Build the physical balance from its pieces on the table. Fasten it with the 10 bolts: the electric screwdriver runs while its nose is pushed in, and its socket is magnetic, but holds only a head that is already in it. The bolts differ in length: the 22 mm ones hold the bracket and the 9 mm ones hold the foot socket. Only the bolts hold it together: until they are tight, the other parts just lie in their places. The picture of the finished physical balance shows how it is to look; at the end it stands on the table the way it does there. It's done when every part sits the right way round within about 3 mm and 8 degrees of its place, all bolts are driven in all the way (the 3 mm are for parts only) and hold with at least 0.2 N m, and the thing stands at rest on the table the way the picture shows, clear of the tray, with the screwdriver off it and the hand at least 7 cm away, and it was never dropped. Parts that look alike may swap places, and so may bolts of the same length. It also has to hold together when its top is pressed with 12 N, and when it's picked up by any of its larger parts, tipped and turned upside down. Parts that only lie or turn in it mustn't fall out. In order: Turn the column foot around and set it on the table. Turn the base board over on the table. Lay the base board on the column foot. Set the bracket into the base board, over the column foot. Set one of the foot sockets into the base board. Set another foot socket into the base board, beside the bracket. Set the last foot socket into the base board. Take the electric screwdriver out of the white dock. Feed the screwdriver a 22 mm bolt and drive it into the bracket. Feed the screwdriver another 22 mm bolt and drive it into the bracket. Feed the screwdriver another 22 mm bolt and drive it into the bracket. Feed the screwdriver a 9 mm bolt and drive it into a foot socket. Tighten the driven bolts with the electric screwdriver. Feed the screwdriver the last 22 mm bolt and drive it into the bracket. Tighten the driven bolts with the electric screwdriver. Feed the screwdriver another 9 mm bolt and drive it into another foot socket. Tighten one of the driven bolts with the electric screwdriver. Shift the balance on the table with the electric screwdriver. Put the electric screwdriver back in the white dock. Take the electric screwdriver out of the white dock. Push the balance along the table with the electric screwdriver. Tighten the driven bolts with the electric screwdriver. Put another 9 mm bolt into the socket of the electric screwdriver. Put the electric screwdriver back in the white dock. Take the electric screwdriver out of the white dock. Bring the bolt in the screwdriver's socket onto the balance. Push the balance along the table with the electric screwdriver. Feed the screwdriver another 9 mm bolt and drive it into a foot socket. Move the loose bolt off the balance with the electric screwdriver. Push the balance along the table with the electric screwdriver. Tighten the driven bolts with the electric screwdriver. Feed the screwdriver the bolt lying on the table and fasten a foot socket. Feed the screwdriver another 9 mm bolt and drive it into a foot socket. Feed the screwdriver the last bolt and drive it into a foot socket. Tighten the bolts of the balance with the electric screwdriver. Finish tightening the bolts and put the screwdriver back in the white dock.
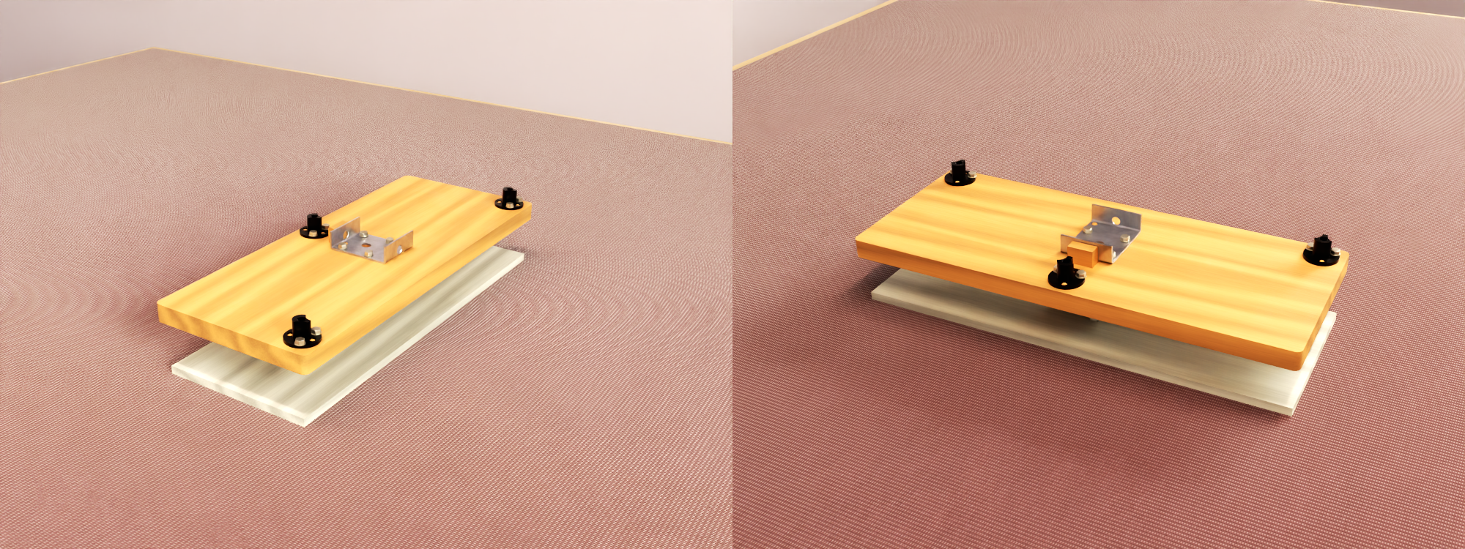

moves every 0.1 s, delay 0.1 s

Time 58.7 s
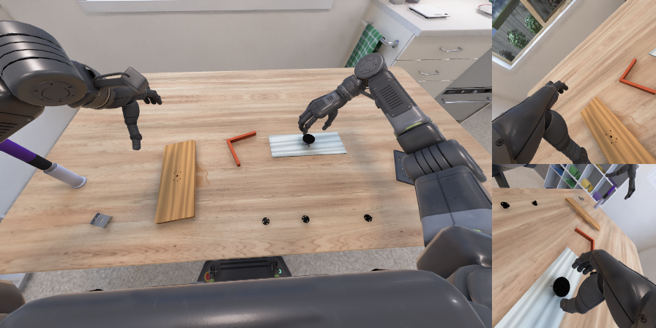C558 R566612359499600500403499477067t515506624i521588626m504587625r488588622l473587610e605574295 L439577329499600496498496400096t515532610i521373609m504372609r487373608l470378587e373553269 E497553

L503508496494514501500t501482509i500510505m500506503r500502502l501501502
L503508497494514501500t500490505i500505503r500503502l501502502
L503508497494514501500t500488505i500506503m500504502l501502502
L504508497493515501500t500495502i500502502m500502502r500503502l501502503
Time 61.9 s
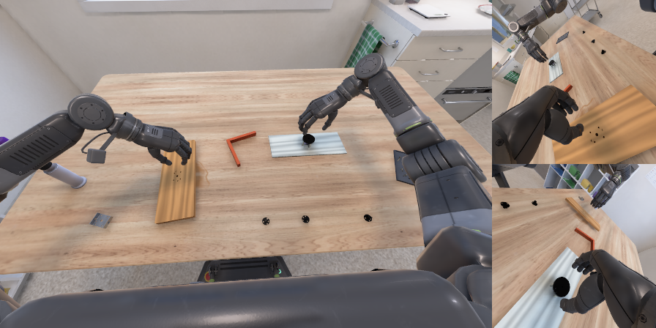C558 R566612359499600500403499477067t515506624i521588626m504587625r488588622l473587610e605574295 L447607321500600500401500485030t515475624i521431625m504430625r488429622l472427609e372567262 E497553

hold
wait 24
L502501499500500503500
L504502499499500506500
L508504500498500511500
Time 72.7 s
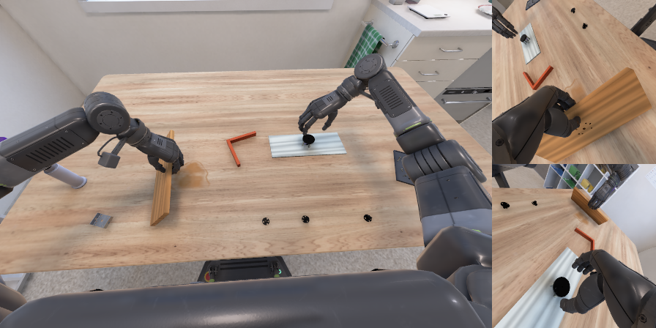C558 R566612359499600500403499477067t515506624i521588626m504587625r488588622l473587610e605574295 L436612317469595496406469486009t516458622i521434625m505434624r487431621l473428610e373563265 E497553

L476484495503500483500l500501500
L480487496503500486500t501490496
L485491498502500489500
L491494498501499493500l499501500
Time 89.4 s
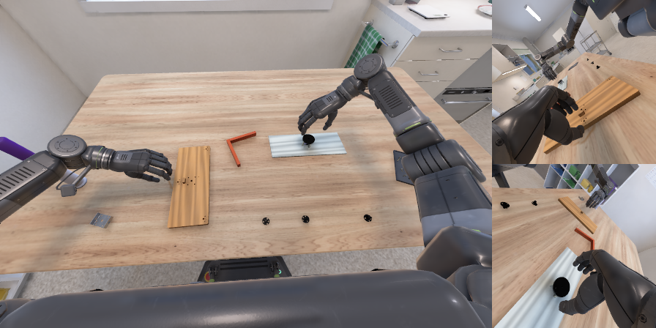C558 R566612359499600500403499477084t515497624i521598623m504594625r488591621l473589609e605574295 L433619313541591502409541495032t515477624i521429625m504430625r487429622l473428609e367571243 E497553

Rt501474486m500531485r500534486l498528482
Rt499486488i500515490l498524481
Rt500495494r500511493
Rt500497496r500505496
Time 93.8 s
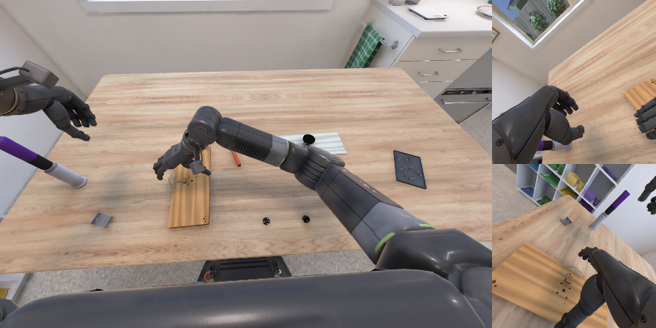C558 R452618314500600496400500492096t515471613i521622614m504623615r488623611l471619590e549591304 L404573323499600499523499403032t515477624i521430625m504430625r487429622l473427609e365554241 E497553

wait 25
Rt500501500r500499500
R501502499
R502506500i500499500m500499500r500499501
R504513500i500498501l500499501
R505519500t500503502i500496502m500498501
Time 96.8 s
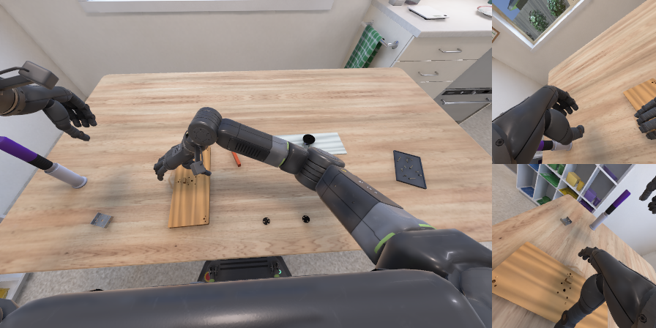C558 R452619314500600496400500492096t515472613i521622614m504623615r488622611l471619590e549592304 L404573323499600499523499403032t515477624i521430625m504430625r487429622l473427609e365554241 E497553

R504521500t500508504i500494503m500497501
R503520500t500510505i500494503m500496501
R501517499t500495498i501503499m500501500
R501513500t500493497
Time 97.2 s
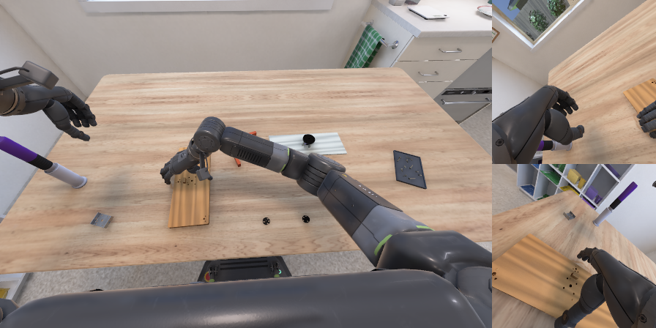C558 R454628314500600495400500492096t515479617i521616617m504619616r488622612l471618591e551595302 L404573323499600499523499403032t515477624i521430625m504430625r487429622l473427609e364554241 E497553

R501510500
R501509500501500501500
R501507499
R501505499
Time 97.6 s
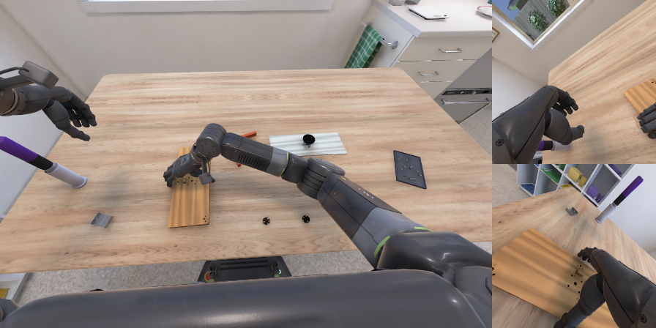C558 R454633314500600496400500492096t515472614i521621615m504621616r488622612l471618591e551598300 L404573323499600499523499403032t515477624i521430625m504430625r487429622l473427609e365554241 E497553

R501502499500500500500
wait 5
R501499500
hold
hold
hold
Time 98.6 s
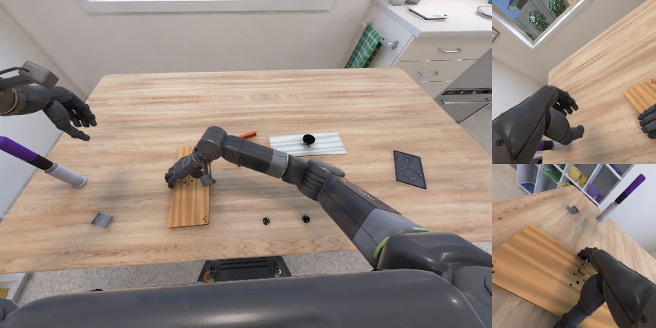C558 R454634314500600496400500492096t515472614i521621615m504621616r488622612l471618591e551598300 L404573323499600499523499403032t515477624i521430625m504430625r487429622l473427609e364554241 E497553

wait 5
R501500499
R501501499
R501502499
R501502500
R501502500
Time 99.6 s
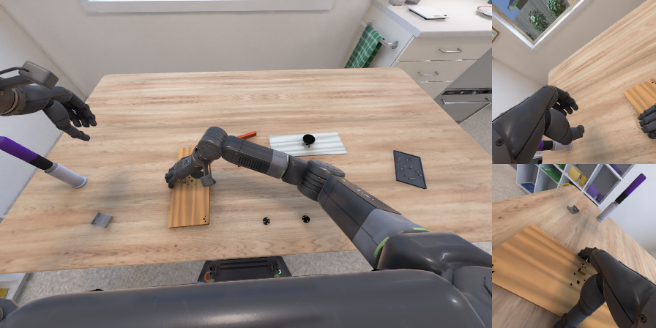C558 R454635314500600496400500492096t515472614i521621615m504621616r488622612l471618591e551598299 L404573323499600499523499403032t515477624i521430625m504430625r487429622l473427609e364554241 E497553

hold
R501502499
R501503499t500502501i500499501m499499501r500498501
Rt500503501i500498501l501499501
Rt500507503i499496502m500499501
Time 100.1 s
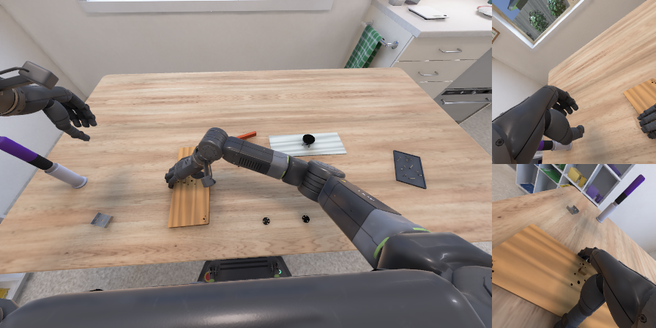C558 R454635314499600496400498492096t515472614i521620615m504621615r488621613l471618591e552599299 L404573323499600499523500403032t515477624i521430625m504430625r487429622l473427609e364554241 E497553

R501503500t500510504i499495502m500497501
Rt500509504i500496502r500498502l500498502
Rt500515506i500493503m500495502r500495504l500495504
Rt500518507i500491503m500494502
Rt501528509i499487505m500491503
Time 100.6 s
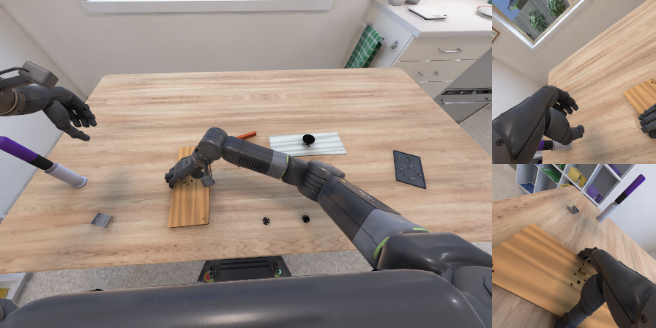C559 R455639312499600496400499492096t515476616i521616617m504621615r488617616l472614595e553602296 L405577321499600499523500403032t515477624i521430625m504430625r487429622l473427609e365557240 E497553

Rt501528509i499487505m500490503
Rt501528509i499487505r500494502l500500501
Rt501529508i499485505m500491503l500499501
R501504499i499484505
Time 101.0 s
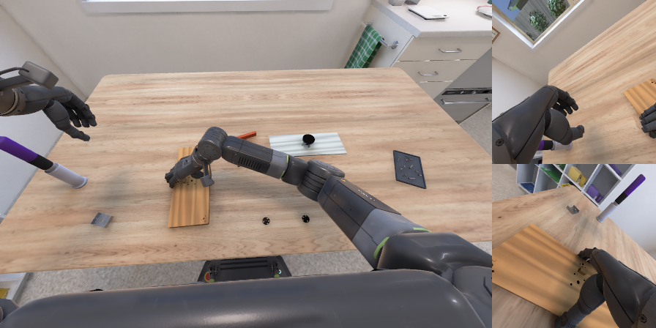C559 R455638312500600497400499492096t516478617i521616618m504618616r488616616l472612596e552602296 L405577321499600499523500403032t515477624i521430625m504430625r487429622l473427609e365557240 E497553

Rt500529507m500491503l500498501
R501504499t500529507m500491504l500499501
R501503499
Rt500529507i500484506
Rt500529507i500483506l500499501
hold
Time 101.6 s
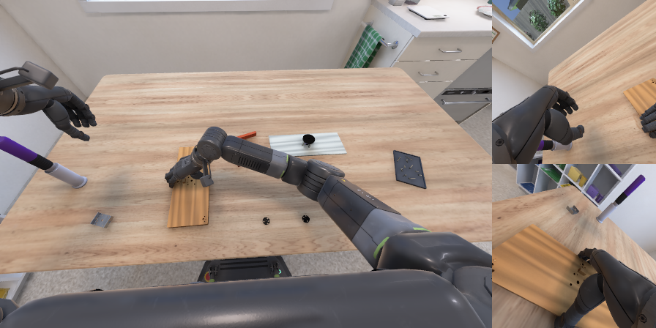C559 R455638312499600497400499492096t516479618i521615618m504617618r488615617l472610598e552602296 L405577321499600499523500403032t515477624i521430625m504430625r487429622l473427609e365557240 E497553

Ri500482506m500491503l500499501
Rt499530507
Re494512490
R502503500r500495502
R502502500t499529507
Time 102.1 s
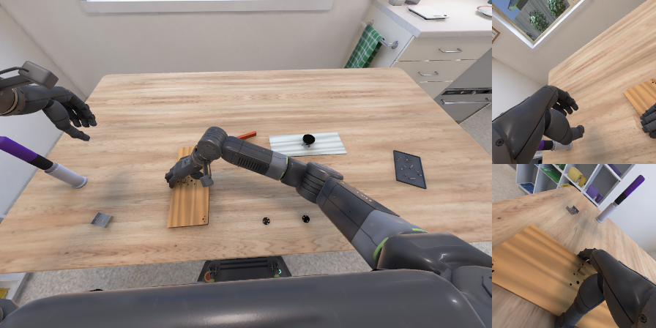C558 R453635314499600496400499492096t515479618i521615618m504617618r488615617l472609599e551599298 L404573323499600499523500403032t515477624i521430625m504430625r487429622l473427609e364553241 E497553

R502499500i499482506
R502496500r500494502
R501491501
R501485501m500493502
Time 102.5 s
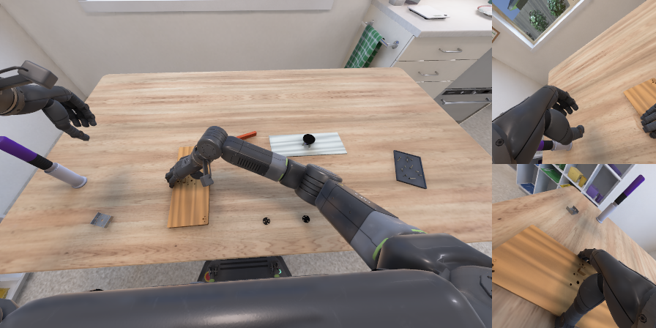C558 R454634314500600496400499492096t515479618i521615618m504615619r488615617l472609599e550601297 L404573323499600499523499403032t515477624i521430625m504430625r487429622l473427609e365553241 E497553

R500478500m500494502
R500477499
R500481499i500481506
R500487499
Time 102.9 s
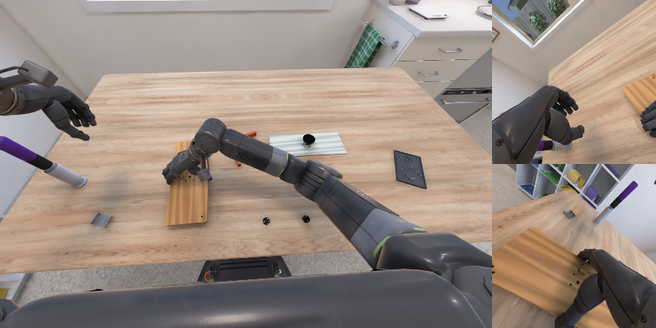C558 R454626315500600496400500492096t515479618i521615618m504615619r488615617l472609599e549598300 L404573323499600499523500403032t515477624i521430625m504430625r487429622l473427609e365553241 E497553

R501492498
Rr501494502
hold
Rt500528507i499481506
Rr500493503
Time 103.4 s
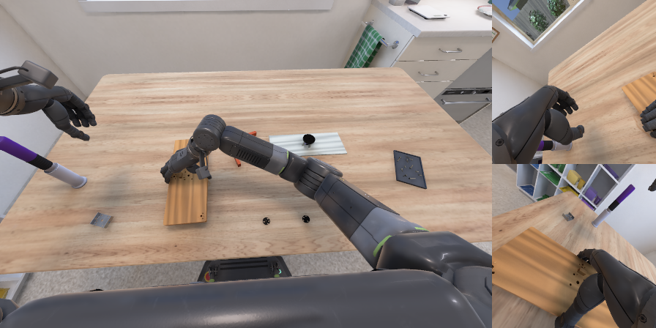C558 R454625314500600496400500492096t515479618i521615619m504615619r488615617l472609599e549597300 L404573323499600499523499403032t515477624i521430625m504430625r487429622l473427609e365554241 E497553

hold
Rm500495501
Rr501492503
hold
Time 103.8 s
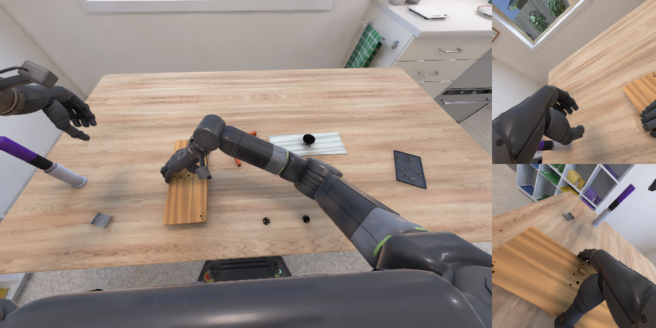C558 R454625314500600496400500492096t515479618i521615619m504615619r488614617l472609599e549597300 L404573323499600499523499403032t515477624i521430625m504430625r487429622l473427609e365554241 E497553

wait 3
Rt498528507
hold
Rm501496501
Rr500492503
hold
hold
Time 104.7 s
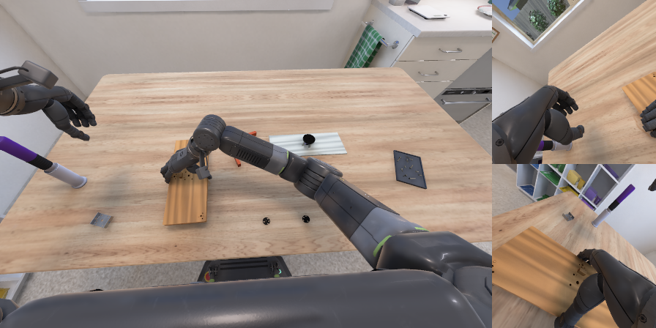C558 R454625314500600496400500492096t515479618i521615619m504615619r488614618l472609599e549597300 L404573323499600499523499403032t515477624i521430625m504430625r487429622l473427609e365553241 E497553

Rr501491503
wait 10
Rr501490503
hold
hold
Ri499481505m500497500
hold
hold
Rt498528507r500491503
hold
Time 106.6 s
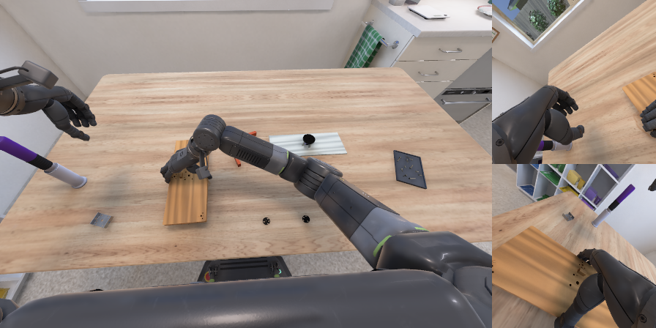C558 R454625314500600496400500492096t515478618i521614619m504614619r488613618l472609599e549597300 L404573323499600499523499403032t515477624i521430625m504430625r487429622l473427609e365554241 E497553

hold
Rr501491503
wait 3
R501497500
R501494500
R504491500500501500500
R509488500500503500500
R517488502500506500500i500482506
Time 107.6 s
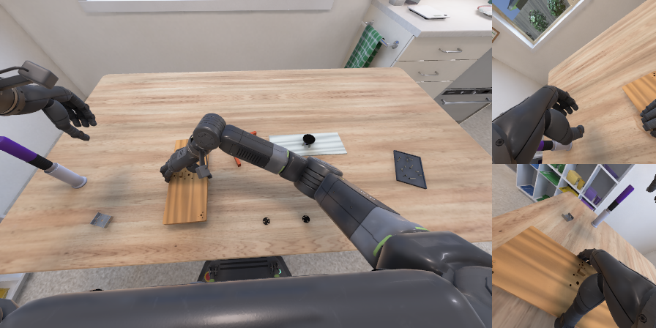C558 R454623314500600496400500492096t515478618i521614619m504614619r488613618l472609599e550597300 L404573323499600499523499403032t515477624i521430625m504430625r487429622l473427609e365553241 E497553

R526488503500509500500
R534491504500511500500
R540494506500514501500
R543496507500515501500
